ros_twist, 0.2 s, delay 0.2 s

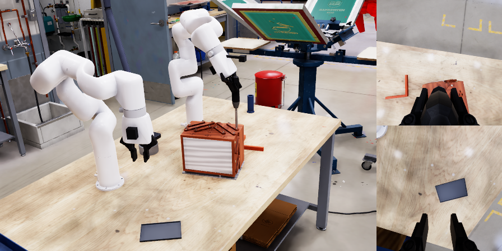R 400 -451 290, 0 0 -100, 92 40 0, 34. L 478 68 401, 50 8 -86, 16 -99 0, 34. Camera 1299 -1315 907, -57 73 -39, 80 59 -7

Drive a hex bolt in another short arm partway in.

right_twist: {linear: {x: 0.000, y: 0.000, z: 0.000}, angular: {x: 0.00, y: 0.00, z: 0.00}}
right_gripper: {position: 0.034}
left_twist: {linear: {x: 0.001, y: -0.004, z: 0.004}, angular: {x: 0.00, y: 0.00, z: 0.00}}
left_gripper: {position: 0.000}
